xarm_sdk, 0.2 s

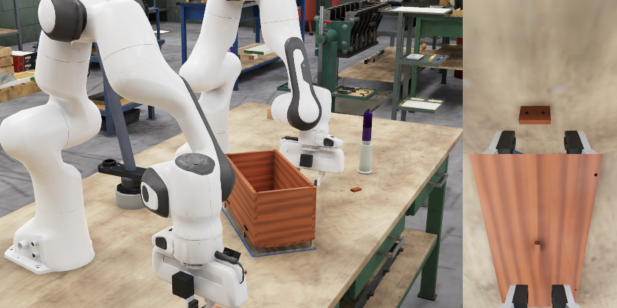R 560 -544 105, 0 0 -100, 98 -18 0, 20. L 422 315 41, 1 -24 -97, 100 6 0, 43. Camera 1131 -1455 757, -46 83 -32, 88 48 -1
right.set_servo_cartesian([560.1, -544.4, 105.1, 180.0, -0.2, 79.6])
right.set_gripper_position(217)
left.set_servo_cartesian([421.6, 315.4, 40.7, -179.9, 14.1, 93.2])
left.set_gripper_position(457)

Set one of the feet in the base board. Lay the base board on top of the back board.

right.set_servo_cartesian([556.6, -548.1, 71.5, 180.0, -0.2, 79.6])
left.set_servo_cartesian([417.0, 322.0, 30.0, -179.9, 18.8, 93.5])
